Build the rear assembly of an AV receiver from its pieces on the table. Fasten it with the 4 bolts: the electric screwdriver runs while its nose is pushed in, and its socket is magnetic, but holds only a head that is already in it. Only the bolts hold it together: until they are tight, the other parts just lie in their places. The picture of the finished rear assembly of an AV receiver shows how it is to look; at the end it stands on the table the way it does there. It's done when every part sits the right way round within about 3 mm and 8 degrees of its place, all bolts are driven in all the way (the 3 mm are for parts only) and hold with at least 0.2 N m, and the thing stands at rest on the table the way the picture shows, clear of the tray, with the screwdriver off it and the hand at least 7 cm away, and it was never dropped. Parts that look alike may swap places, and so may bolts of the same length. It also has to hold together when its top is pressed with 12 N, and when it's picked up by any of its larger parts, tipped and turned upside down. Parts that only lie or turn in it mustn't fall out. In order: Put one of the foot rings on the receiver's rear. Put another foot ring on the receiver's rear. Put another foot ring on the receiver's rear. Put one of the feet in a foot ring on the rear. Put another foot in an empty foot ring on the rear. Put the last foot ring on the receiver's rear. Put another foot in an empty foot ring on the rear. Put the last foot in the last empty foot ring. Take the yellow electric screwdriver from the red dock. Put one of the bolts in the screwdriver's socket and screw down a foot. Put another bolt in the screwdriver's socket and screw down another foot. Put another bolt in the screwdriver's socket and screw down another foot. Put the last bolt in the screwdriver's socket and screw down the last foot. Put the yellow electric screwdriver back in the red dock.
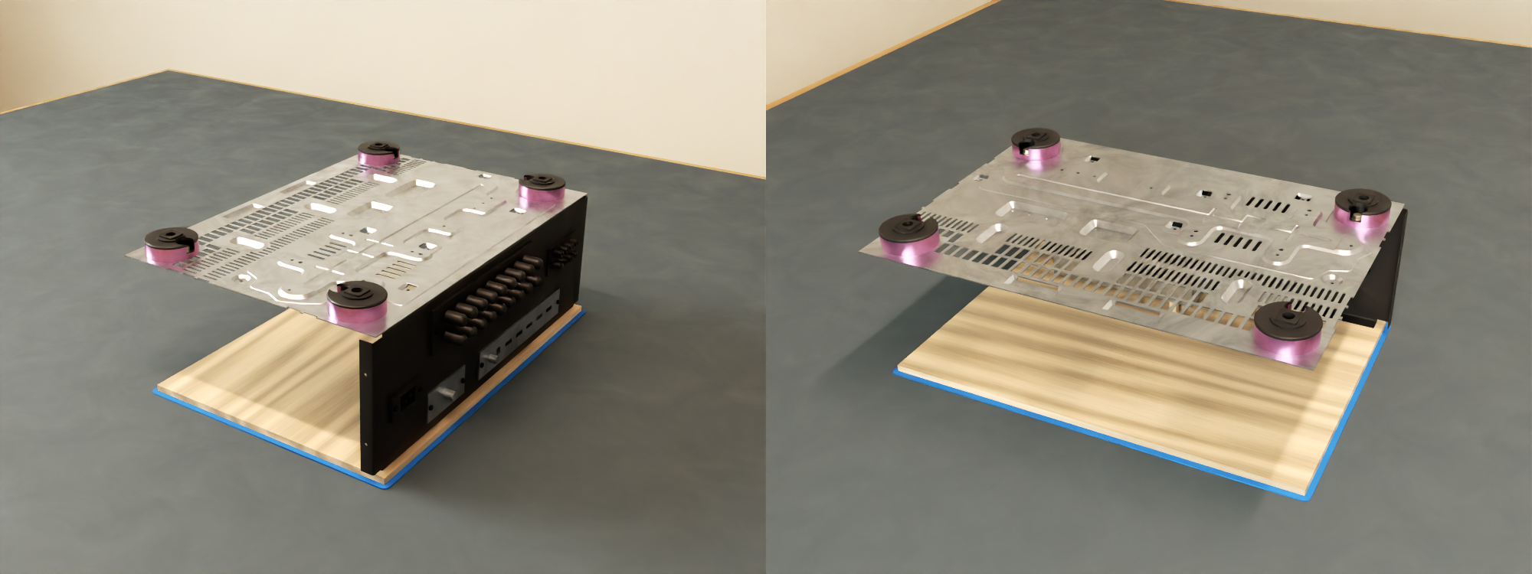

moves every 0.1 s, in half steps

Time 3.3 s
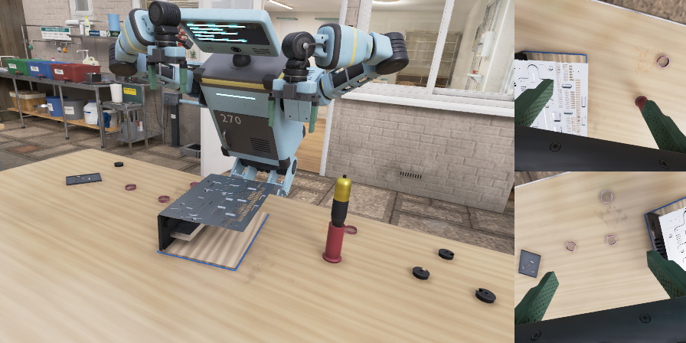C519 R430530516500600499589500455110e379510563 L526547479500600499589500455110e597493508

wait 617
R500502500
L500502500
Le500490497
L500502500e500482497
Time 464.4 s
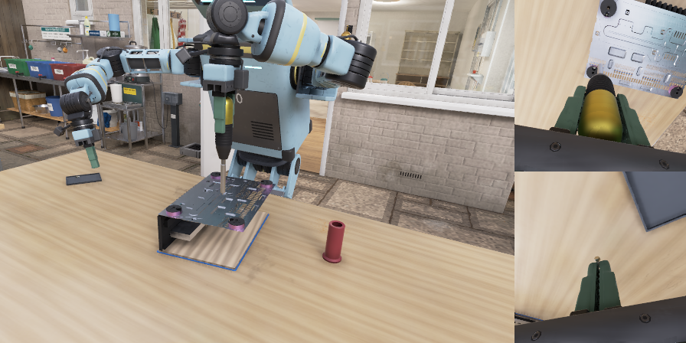C519 R368597514526596487477520595002e356514592 L483536421500600499528501596036e553501449

R542478463483468491500 L488480511500504500500
R542480466482468492500 L485478511e491476503
R542482466482468492500e499506484 L484480512500504500500
R541480468481468491500 L485476514
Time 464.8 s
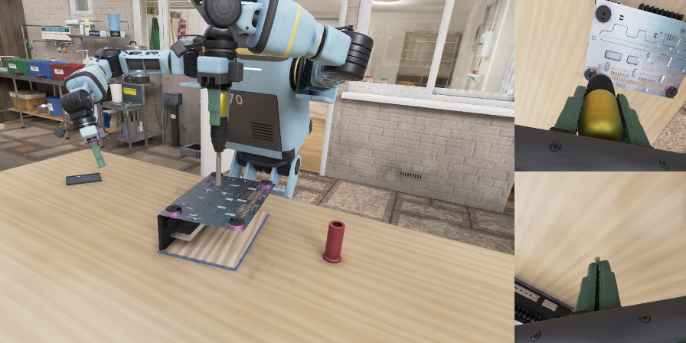C519 R377593506536592483456533584002e356515588 L480533424500600499530500595036e550496449

R541474465479470492500 L484468512499504501500e488474505
R544486468479470492500 L487480512500504500500e487474507
R542482466478470494500 L485474511500504500500
R541478462476472495500 L484472512500504500500
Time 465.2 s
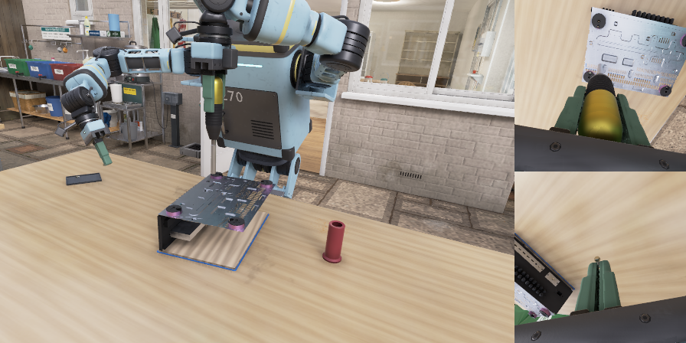C519 R386587498545586477441549564002e357514583 L477526426499600498533502594036e548490451

R544490470479472495500 L485486514501504499500
R542478463475472493500 L484472512
R542478466475472493500 L485472514500504500500e487472507
R544482468475474496500e501516480 L485476514500504500500e490466510
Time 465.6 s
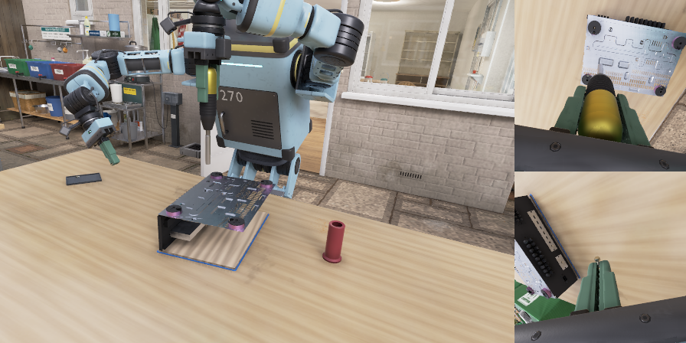C519 R394584491553581473432559544002e357517579 L474523429500600499535501594036e544487452

R544482468475474496500 L485476514500504500500
R541474462470474495500 L483466514499504501500
R545492469473474495500 L483486514501504499500
R542484466472476496500 L481478512500504500500
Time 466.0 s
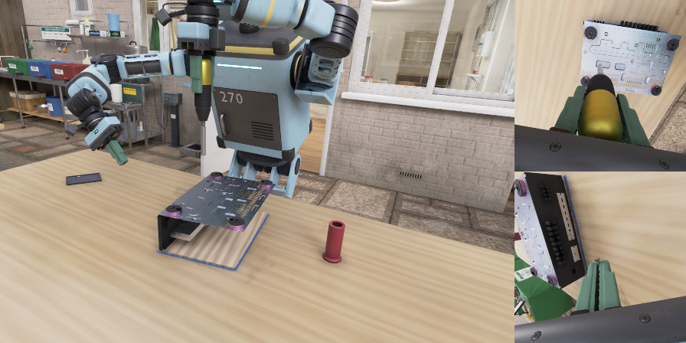C519 R405581483562572469428568514002e358521574 L470518432500600499539500592036e541484453

R542480466470478497500 L483476514
R544482468470478497500 L484478515500504500500e485478511
R544482465470478497500 L481480515e485470514
R542482463468478497500e511518474 L481480515500504500500
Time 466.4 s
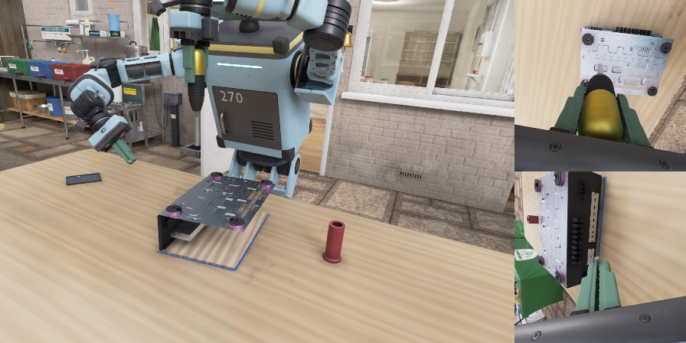C519 R414576475569564465429569486002e361524568 L466514435500600499541501591036e537479456

R542484466468480497500 L481484515500504500500e484486509
R544490470470480497500e509532475 L483492514500504500500
R540472463466482499500 L481476515e485482511
R544490470469482499500 L482498516501502499500
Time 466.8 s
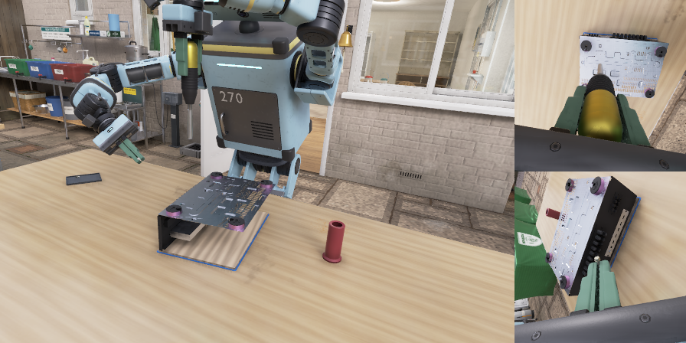C519 R423573468575554462434563459002e363530562 L462512438500600499544500590036e534478457

R541478465466484499500 L481488515500504500500
R542484466467484500500 L484496515
R542484466466484499500 L485502514500502500500
R542480466465486500500 L485502511499502501500
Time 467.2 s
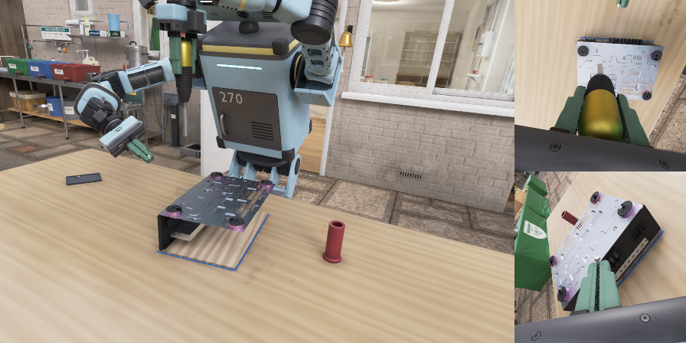C519 R432569460580544459441550437002e367535556 L458511441500600499545501589036e531477459

R541480468465488500500 L487504509500502500500
R542478469465488500500 L490506510500502500500
R542480469465488500500 L493508507500502500500
R544480468465488500500 L494508505500502500500
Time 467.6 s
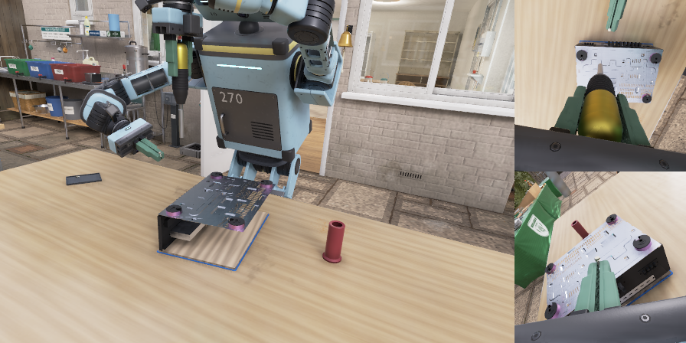C519 R441564453584533457447530420002e372542550 L456512443500600499547501588036e529477459

R542480469465490500500 L496508504
R539480472467492500500 L497508503500502500500
R533482477470494500500 L499508501
R530482483476496501500 L500506500
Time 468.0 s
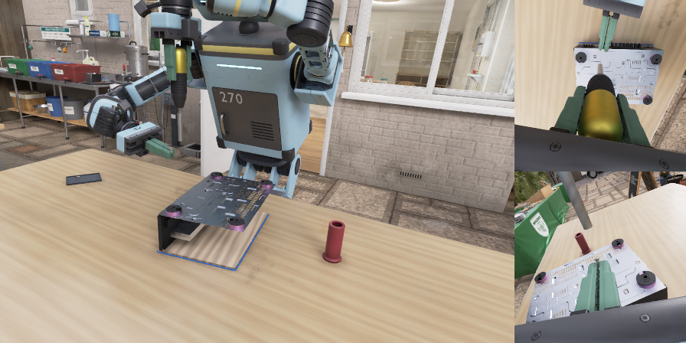C519 R450560447587523456453508412002e379547545 L455515444500600499548501588036e529478458

R523488487483498499500 L501504499
R516490491489498500500 L500502500
R510494496
R504498499499500501500
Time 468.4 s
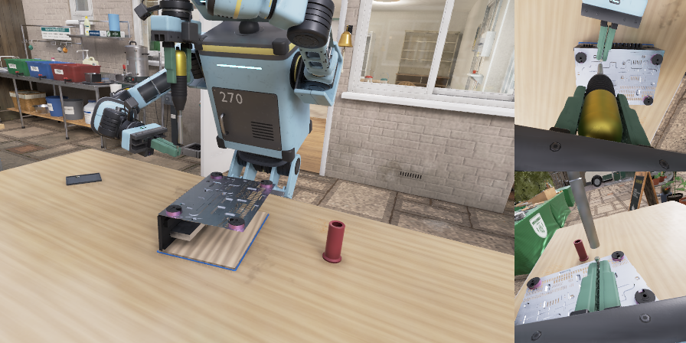C519 R453558444587519455454500411002e382549543 L455516444500600499548501588036e529479458

L501498501
hold
hold
hold
hold
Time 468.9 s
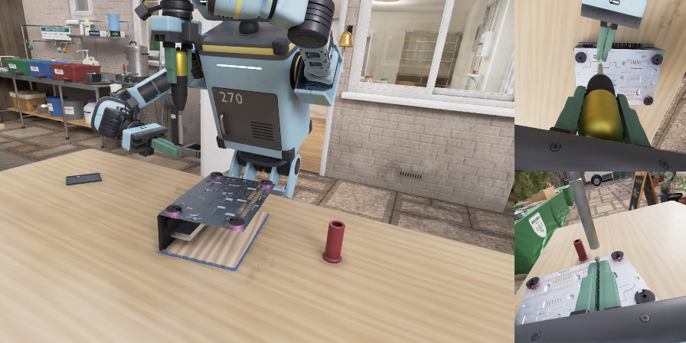C519 R454558444587519455454500411002e382549543 L455516444500600499548501588036e529479458

hold
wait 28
L494502503500502500500
L490506507500504500500
L490508507500504500500
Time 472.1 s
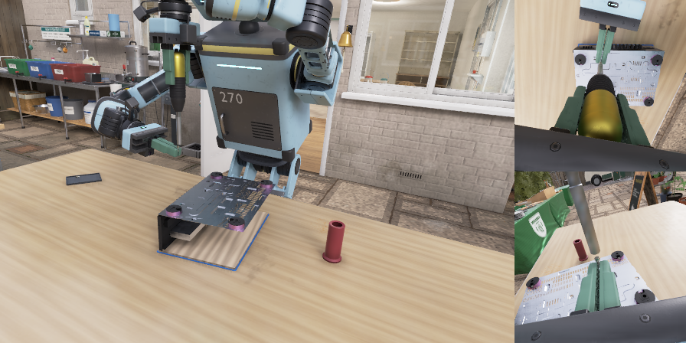C519 R454558444587519455454500411002e382549543 L454517445500600499550501587036e528479458

L493506504
R500498500 L497504503500496500500
L500504500500490500500
L503502500500502500500
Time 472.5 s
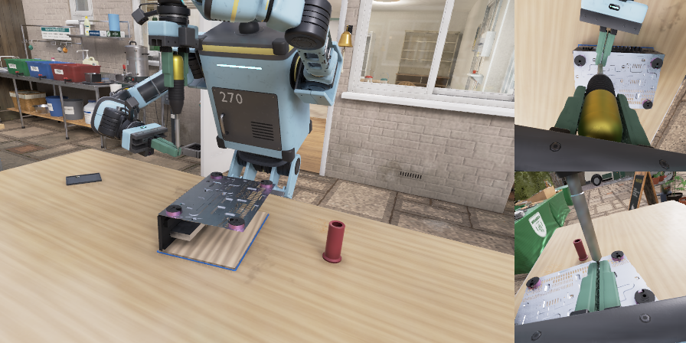C519 R454558444587520455454500411002e382549543 L453518445500600499547501588036e527480458

L504502499500520500500
L503502500500516500500
L500502500500496500500
hold
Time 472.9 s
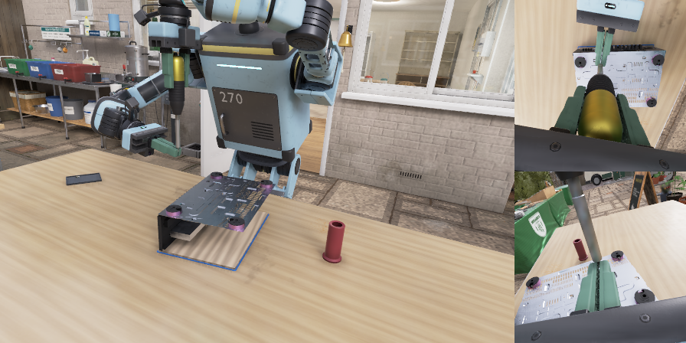C519 R454558444587520455454500411002e382549543 L453519445499600499552501586036e528481458

L499496501500496500500
hold
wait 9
L501496501
hold
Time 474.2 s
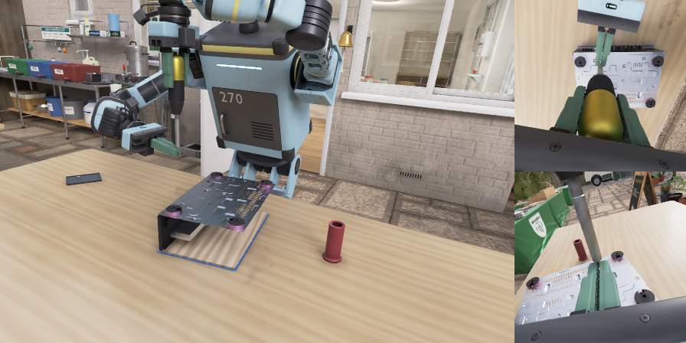C519 R453558444587519455454500411002e382549543 L453518445499600499551501586036e528480458

L500494500
L500496500
hold
hold
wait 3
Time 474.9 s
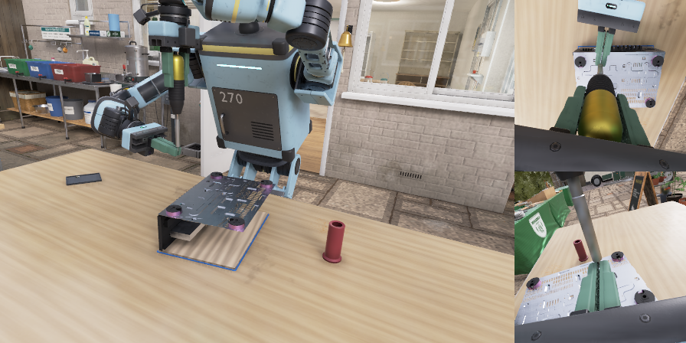C519 R454558444587519455454500411002e382549543 L453518445499600499551501586036e528480458

hold
R501502501500500500514
R501502501500500500508
hold
R500498500
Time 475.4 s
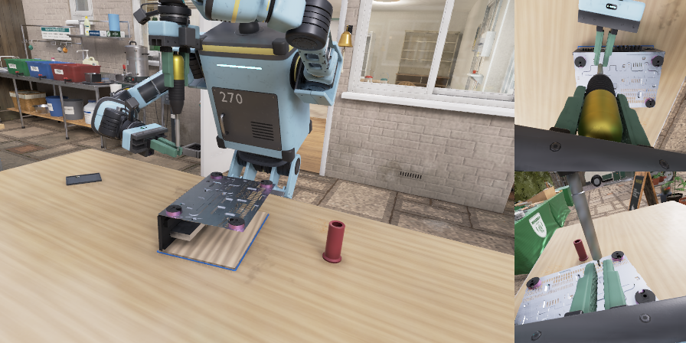C519 R454558444587519455454500411009e382549543 L453518445499600499551501586036e528480458

hold
hold
hold
hold
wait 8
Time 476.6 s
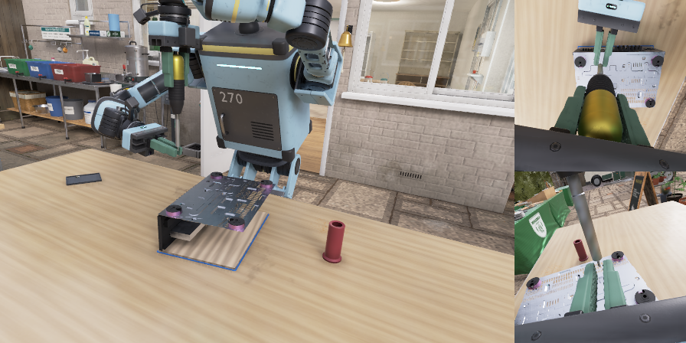C519 R454558444587519455454500411009e382549543 L453518445499600499551501586036e528480458

hold
hold
hold
hold
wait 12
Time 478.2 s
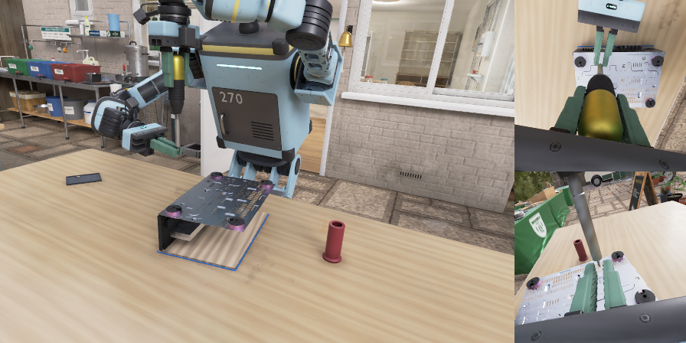C519 R454558444587519455454500411009e382549543 L453518445499600499551501586036e528480458

hold
hold
hold
hold
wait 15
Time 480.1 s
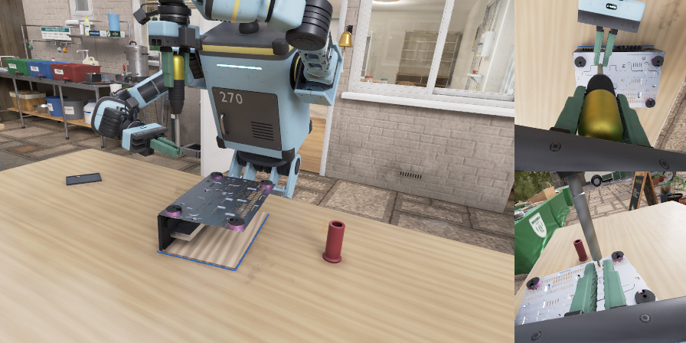C519 R454558444587519455454500411009e382549543 L453518445499600499551501586036e528480458

R491498505 L502490496500498500500
R477496513503500500500 L503476489500494500500
R459500524510500505500 L507482472500490500500
R448506532518502508500e459466530 L512502454500486500500
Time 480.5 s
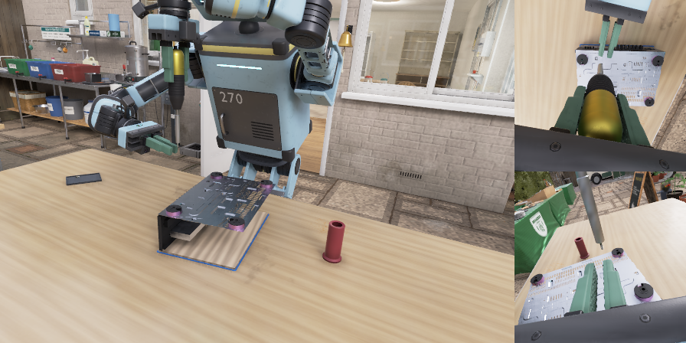C519 R449557447587522455454502411009e379547546 L454515442499600499548501588036e527479458

R438514542525506509500 L515536445500482500500
R429522553529508511500 L513564447500478500500
R424526559534508513500 L512582457499476499500
R421526562534508513500 L508586465499476499500e510536485
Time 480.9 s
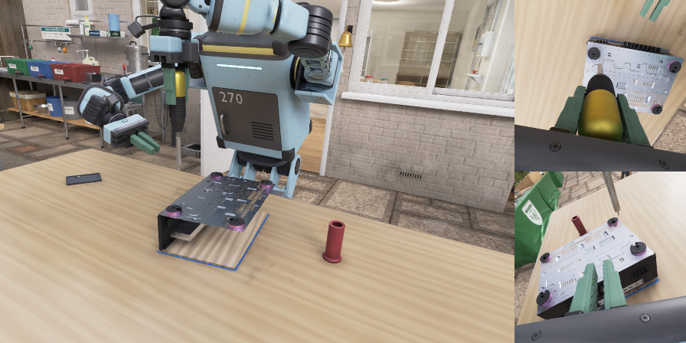C519 R434562458582538457448517416009e368539556 L457528430500600499533501594036e529486455

R423528564532510514500e464456555 L508580473500480500500
R424532565533512515500 L506568480500484500500e507532490
R421518559531512515500 L500538489497488503500
R425548567535514514500 L503554497501490499500
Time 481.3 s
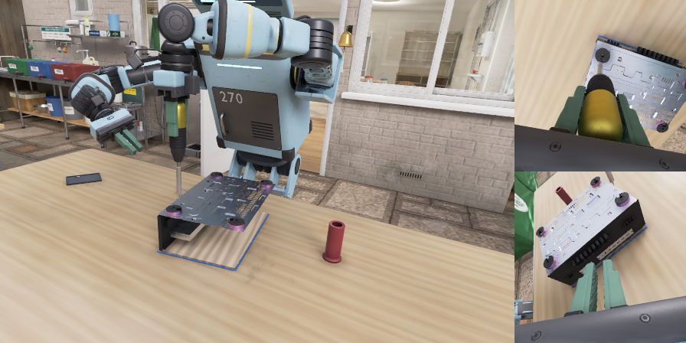C519 R418569473574556462439531427009e361530569 L458544426500600499521501598036e530493453

R420530561529516514500 L499516499
R421532562529516514500 L500504503
R423532564529516517500e488470546
R423532564529518517500
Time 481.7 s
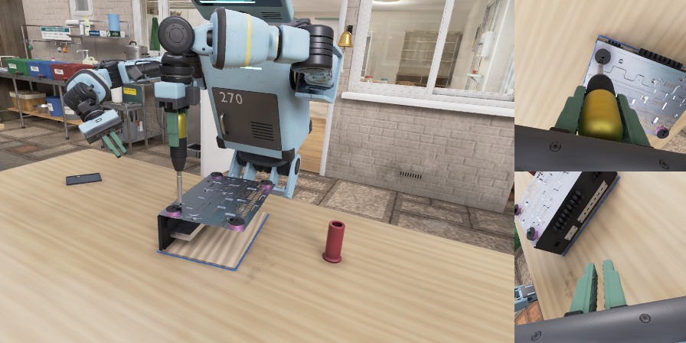C519 R403575484564569467428538442009e358525580 L458547426500600499519501598036e531494453

R421530565528520518500
R421534565528520518500
R421530565525520518500
R421532565525520518500
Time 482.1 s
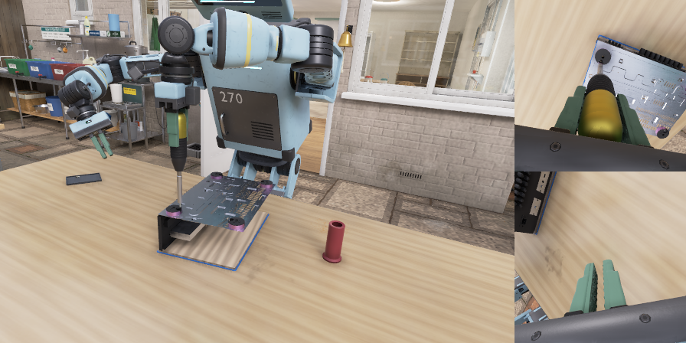C519 R383582501548584475415538464009e357521590 L458547426500600499519501598036e531494453

R421534565525522518500
R423534564523524519500
R424534565522524521500
R423534566519524521500e502488531
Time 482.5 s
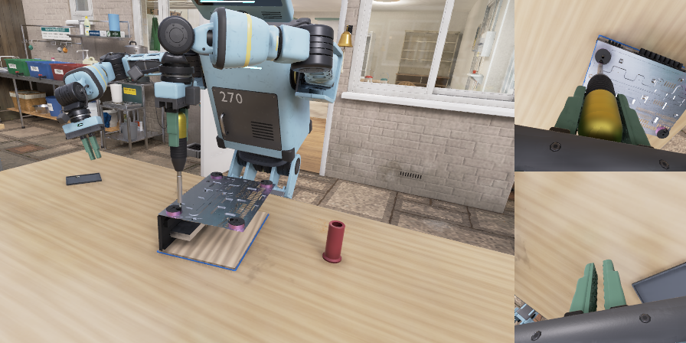C519 R367590515532593483406530486009e357519598 L458547426500600499519501598036e531494453

R420538564519524521500
R420540561518524522500
R426544558518524522500
R431546555515524522500
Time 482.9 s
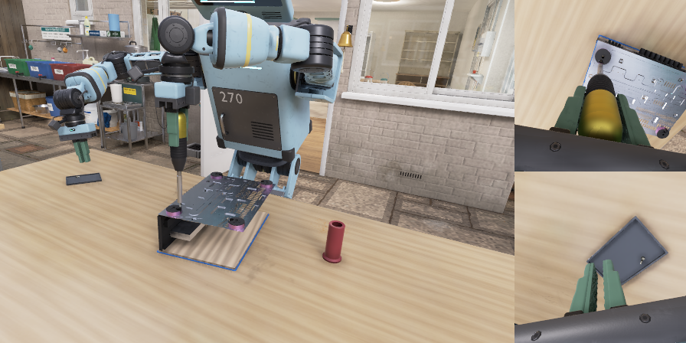C519 R350599529515599492401515507009e358518604 L458547426500600499519501598036e531494453

R443548547513522520500
R455544537511518517500
R471540524507514513500
R485532511503510509500
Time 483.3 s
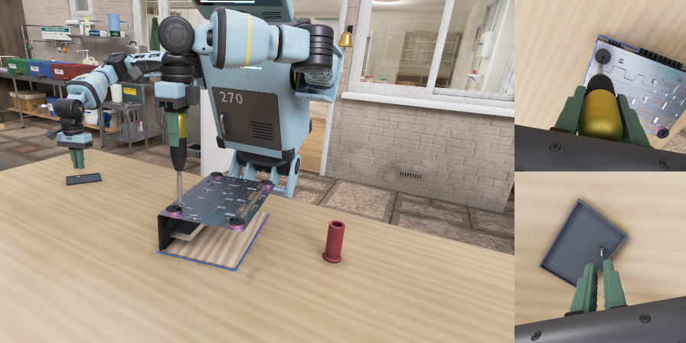C519 R340608537502600499402502522009e358520604 L458547426500600499519501598036e531494453

R496520504503504506500
R499508501
R500502500500500500500
hold
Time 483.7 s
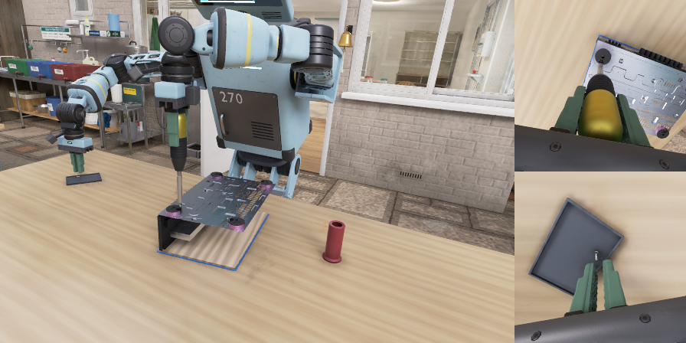C519 R339611538500600500403500524009e358521603 L458547426500600499519501598036e531494453

hold
hold
hold
hold
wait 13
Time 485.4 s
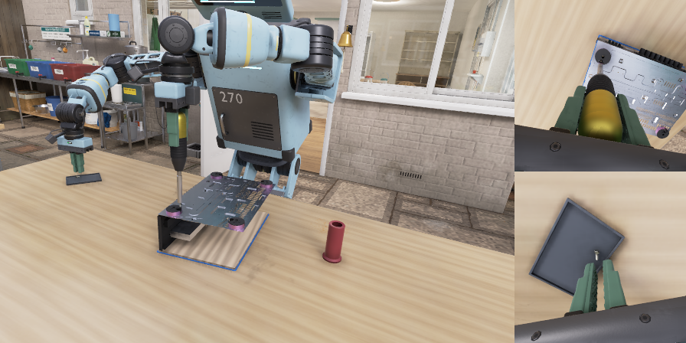C519 R339611537500600500403500524009e358521603 L458547426500600499519501598036e531494453

hold
hold
hold
hold
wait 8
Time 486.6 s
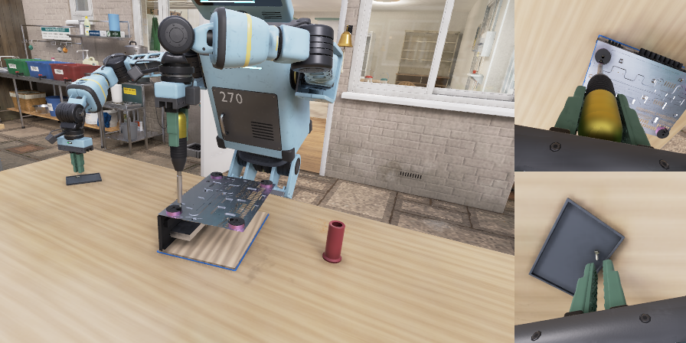C519 R339611537500600500403500524009e358521603 L458547426500600499519501598036e531494453

hold
hold
hold
hold
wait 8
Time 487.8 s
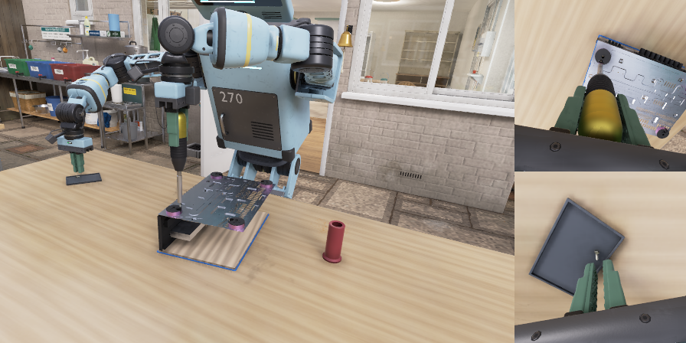C519 R339611537500600500403500524009e358521603 L458547426500600499519501598036e531494453

hold
hold
hold
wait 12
L499500501
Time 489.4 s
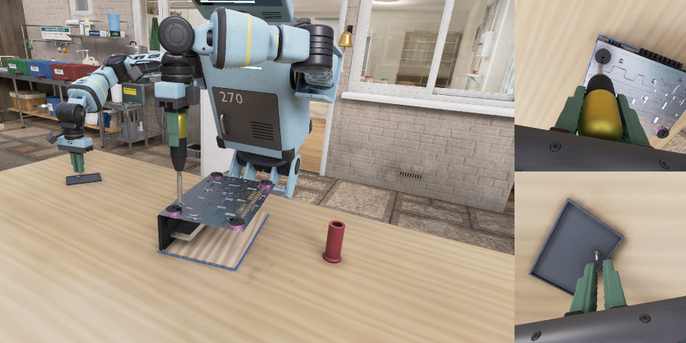C519 R339611537500600500403500524009e358521603 L458547426500600499519501598036e531494453

L496506501
L494512503
L497512503
L499508501
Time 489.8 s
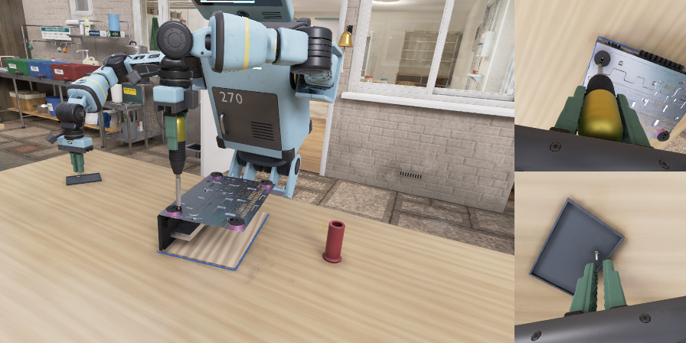C519 R339611537500600500403500524009e358521603 L457549426500600499519501598036e530495453

L500504500
L500502500
hold
hold
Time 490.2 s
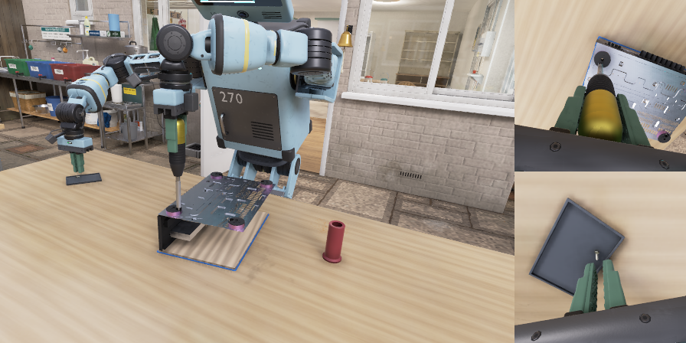C519 R339611537500600500403500524009e358521603 L457550426500600499519501598036e530496453

L501498501
hold
hold
hold
L499498499
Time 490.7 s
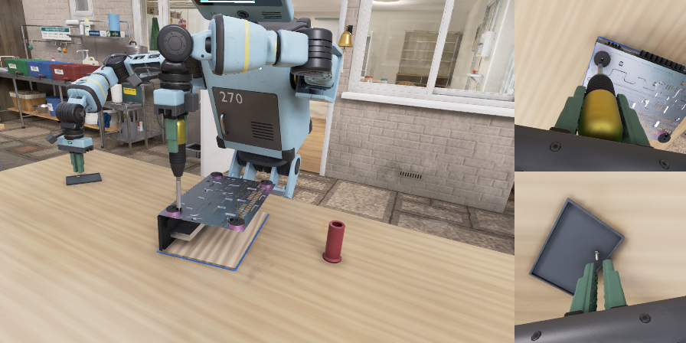C519 R339611537500600500403500524009e358521603 L457550426500600499519501598036e530496453

L499502499
hold
L500502500
hold
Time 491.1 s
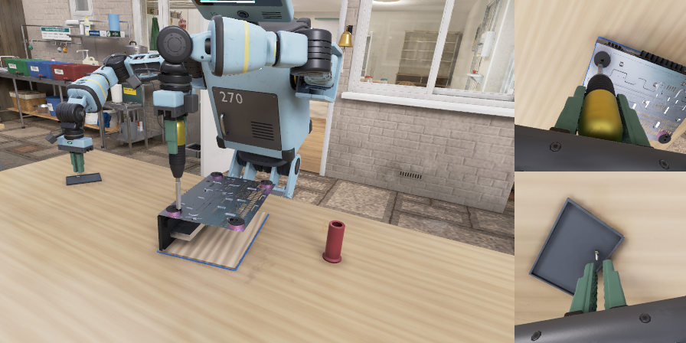C519 R339611537500600500403500524009e358521603 L457551426500600499519501598036e530496453

hold
hold
hold
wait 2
L499500501
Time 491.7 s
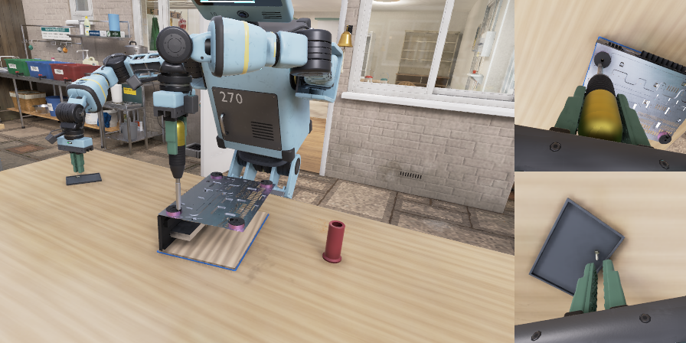C519 R339611537500600500403500524009e358521603 L457551426500600499519501598036e530496453

hold
L501502501
L501502501
L500504500
